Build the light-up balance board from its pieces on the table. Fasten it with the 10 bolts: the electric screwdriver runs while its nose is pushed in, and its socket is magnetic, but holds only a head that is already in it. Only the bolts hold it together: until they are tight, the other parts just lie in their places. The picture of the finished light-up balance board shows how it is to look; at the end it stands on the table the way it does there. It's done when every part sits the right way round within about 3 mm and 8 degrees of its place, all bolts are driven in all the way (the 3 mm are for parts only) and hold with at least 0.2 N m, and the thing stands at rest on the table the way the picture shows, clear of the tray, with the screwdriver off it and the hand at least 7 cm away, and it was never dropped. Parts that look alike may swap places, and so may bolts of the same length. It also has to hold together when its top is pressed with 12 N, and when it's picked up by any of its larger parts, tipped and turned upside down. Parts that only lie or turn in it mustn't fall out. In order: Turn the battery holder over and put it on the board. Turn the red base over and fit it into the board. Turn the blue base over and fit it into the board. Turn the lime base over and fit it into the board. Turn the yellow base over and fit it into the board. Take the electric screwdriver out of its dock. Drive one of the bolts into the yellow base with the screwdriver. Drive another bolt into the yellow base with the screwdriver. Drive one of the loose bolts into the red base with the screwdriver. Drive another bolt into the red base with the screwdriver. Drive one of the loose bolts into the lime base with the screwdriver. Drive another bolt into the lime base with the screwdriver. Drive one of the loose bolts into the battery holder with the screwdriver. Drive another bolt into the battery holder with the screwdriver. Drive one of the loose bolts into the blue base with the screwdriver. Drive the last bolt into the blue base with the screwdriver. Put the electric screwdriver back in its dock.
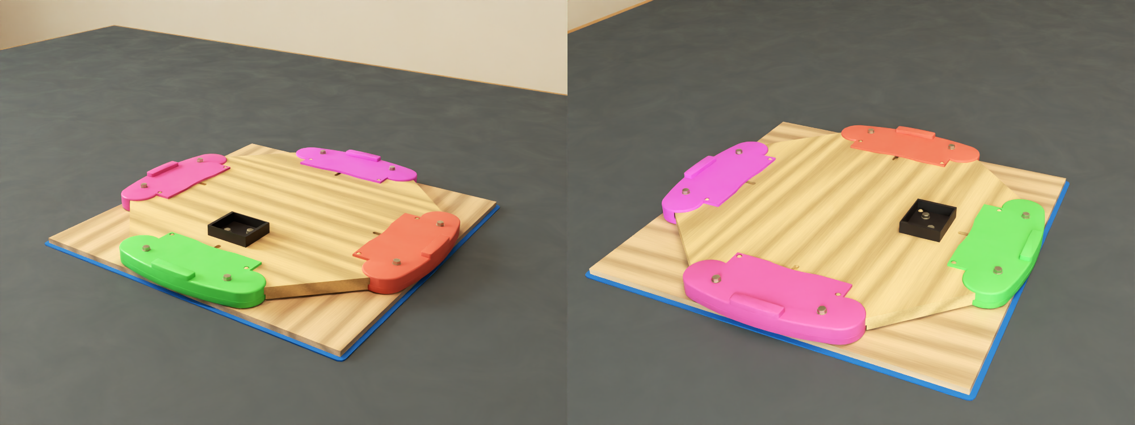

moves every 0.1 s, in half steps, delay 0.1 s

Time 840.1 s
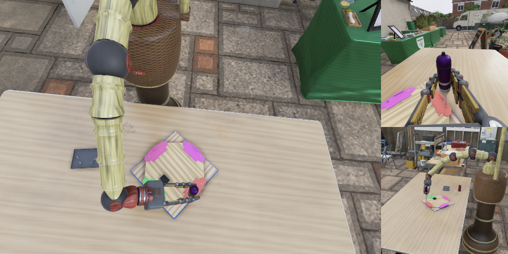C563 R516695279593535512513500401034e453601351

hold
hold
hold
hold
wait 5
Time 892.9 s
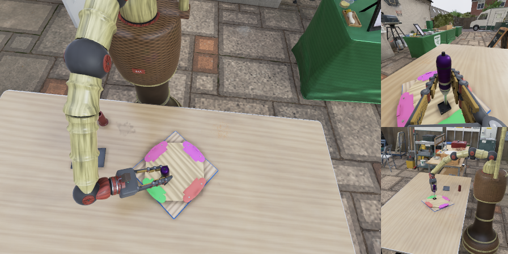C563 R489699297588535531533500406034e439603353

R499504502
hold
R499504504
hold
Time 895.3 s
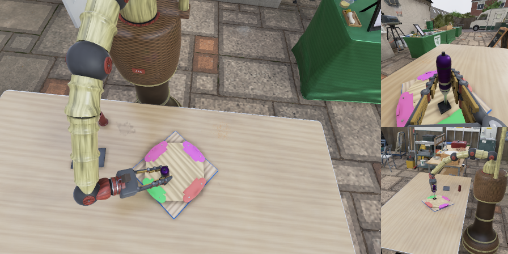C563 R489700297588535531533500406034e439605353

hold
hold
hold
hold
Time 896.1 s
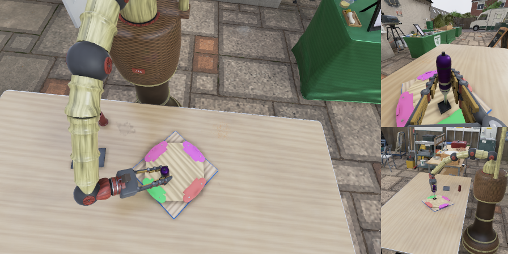C563 R489700297588535531533500406034e439605353

R499502504
hold
hold
hold
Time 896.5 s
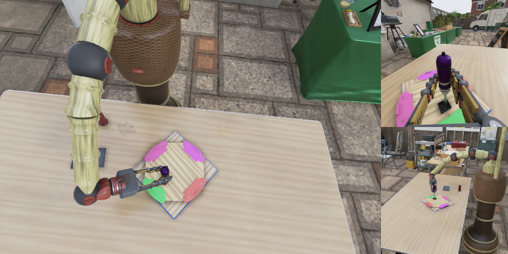C563 R489701297589535531533500406034e439605353

R499502504
hold
hold
hold
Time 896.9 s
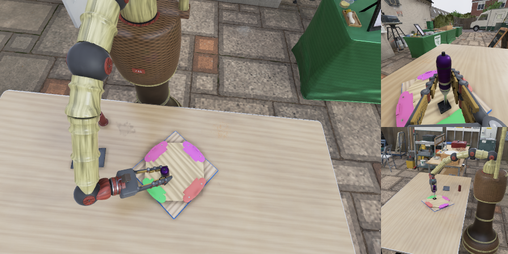C563 R489701297588535532534499406034e439606353

hold
hold
R501502504
hold
hold
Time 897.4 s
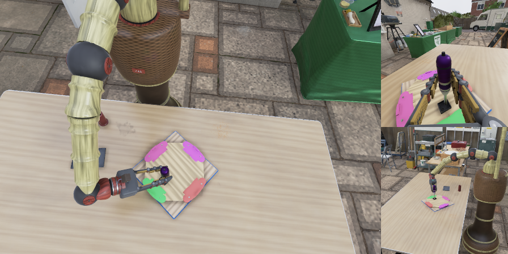C563 R489701297588535531533500406034e439606353

hold
R499502504
hold
hold
hold
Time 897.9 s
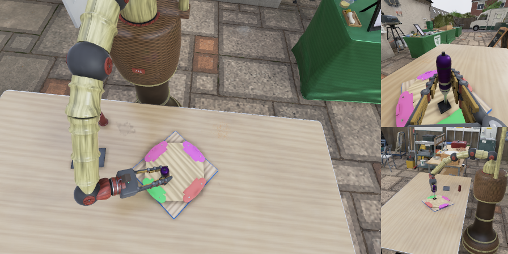C563 R489701297588535531533500406034e439606353

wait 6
R499498504
R499494504
R499490504
R499486504
R497480505
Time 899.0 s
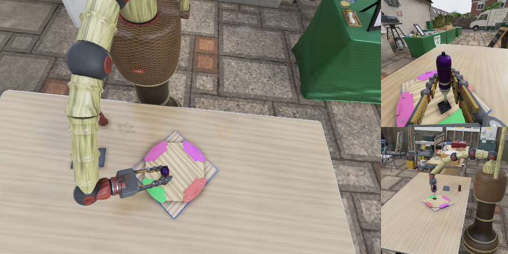C563 R489700297588535531533500406034e439604353

R497470505
R497468503
R499474504
R500478502
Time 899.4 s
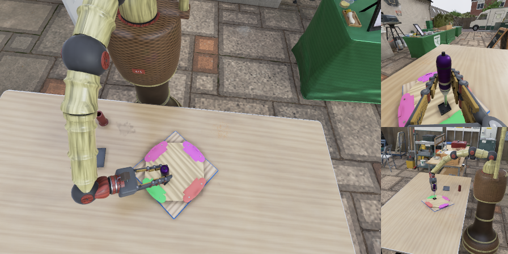C563 R489696297588535531533499406034e439599353

R500484502
R499488502
hold
hold
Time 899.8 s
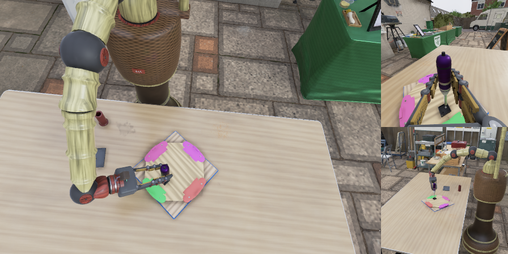C563 R489693297588535531533499406034e439596352

hold
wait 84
R491494504
R481494507500504500500
R460492512500508500500
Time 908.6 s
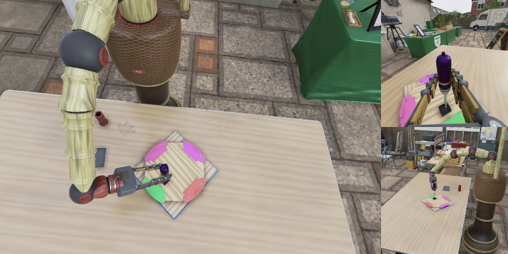C563 R488693297588535531533499406034e439596353

R440490517500510500500
R420490520500514498500
R409492525500516500500
R402496527502518500500
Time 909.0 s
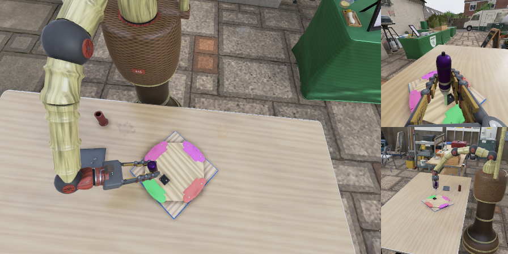C563 R475693300591535522524499403034e431591355

R397496526502516500500
R397498526500516500500
R397496526500518500500
R398496528500518500500
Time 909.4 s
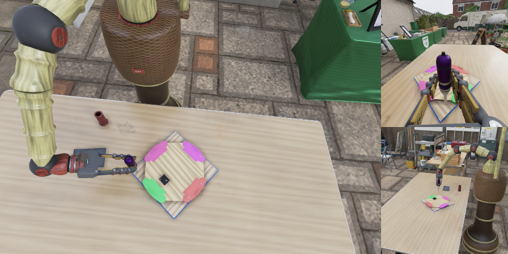C563 R450693306593535508509500400034e412587362

R398498528500518500500
R399498525500518500500
R403502526500518500500
R405502524500518502500
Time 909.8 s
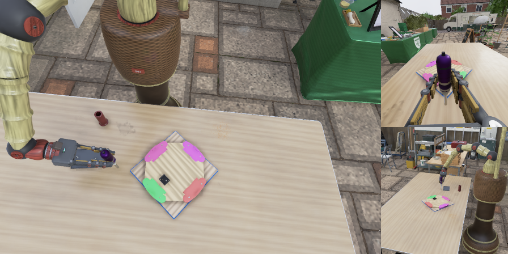C563 R428694312594534495495500400034e398586370

R405502524500518502500
R411504522500516500500
R421508524500514500500
R441512519500510500500
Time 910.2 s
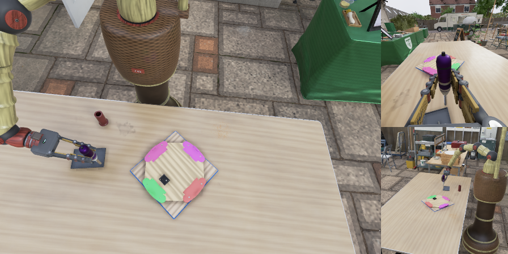C563 R411695316593535485484500401034e389587376

R460514512500508500500
R481514507
R495510503
R502504501
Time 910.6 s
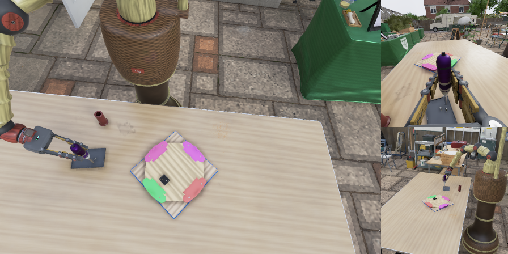C563 R403699318592534481480500402034e383593380

hold
hold
hold
hold
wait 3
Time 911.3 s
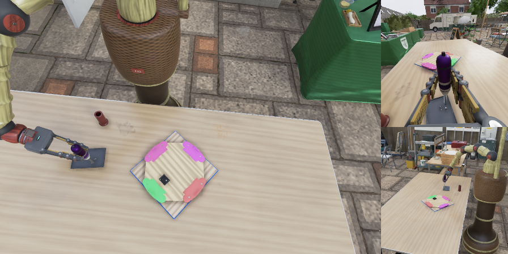C563 R403700318592535481479500402034e383593380

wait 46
R499498502
R497500505499502502500
R495504505
R495504505
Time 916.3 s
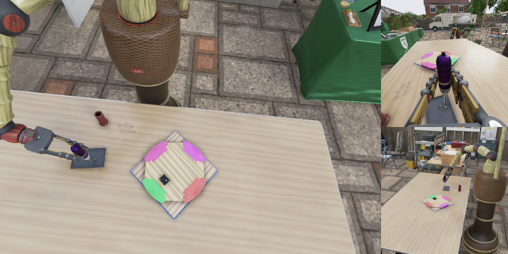C563 R402701318591535480479499402034e383593381

R495504503
R499504502
R500504502
R502502501500500500500
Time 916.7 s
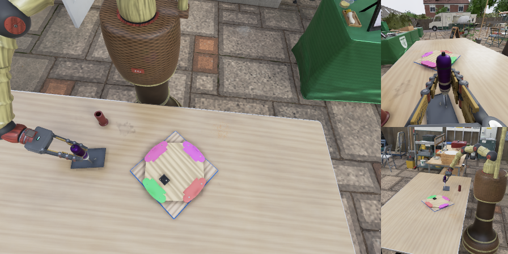C563 R401703318591535480479499402034e382596381

hold
R502498501
R499498502
R495498503
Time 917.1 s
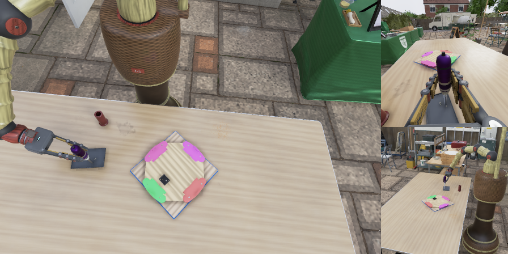C563 R401703318591535480479500402034e382597381

R490498502
R486498503
R483498504
R481498505
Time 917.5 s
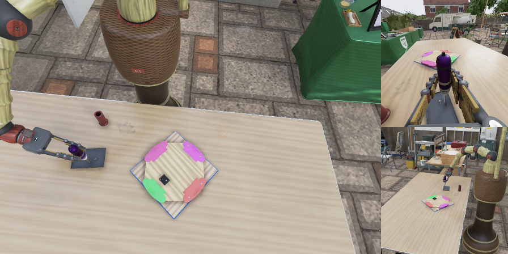C563 R398703318592535480479499402034e381598382

R483498504
R485498506
R485498506
R483498504
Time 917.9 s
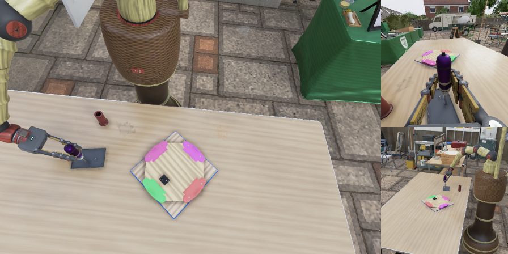C563 R394703319592535480479499402034e379600383

R483498504
R483500504500502502500
R484500504
R484498504
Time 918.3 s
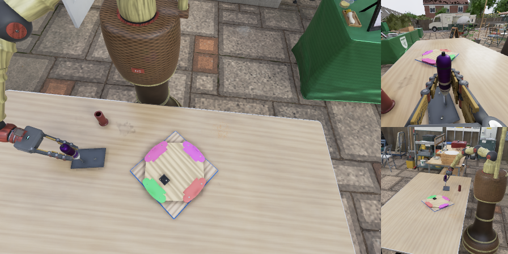C563 R390703319591535479478500402034e378602384

R483498504
R483498504
R483498504
R485498506
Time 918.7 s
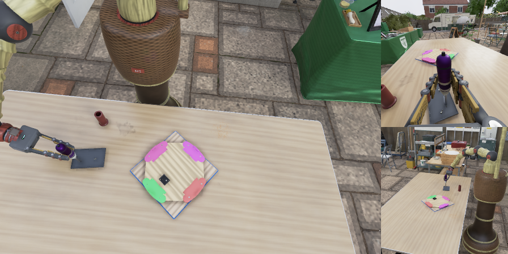C563 R386703320591535479478500402034e377604385

R485498506
R483498506
R485498506
R489498505
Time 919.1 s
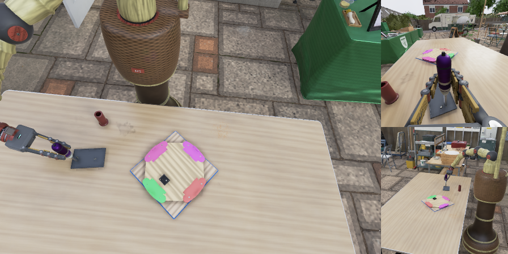C563 R382703320591535479478500402034e375606387

R495496503
hold
R502494501
R502490501
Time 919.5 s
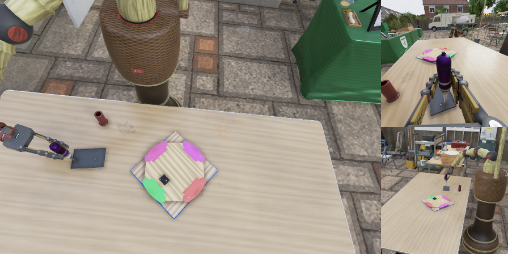C563 R381703320591535479478500402034e375607387

R503486503
R503482503
R505482503
R507486502500498502500
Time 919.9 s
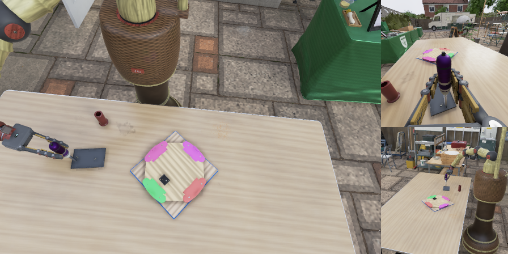C563 R381701320591536479478500402034e375604387

R510488500503494505500
R513488495504490509500
R523490492508486517500
R533494492511482520500
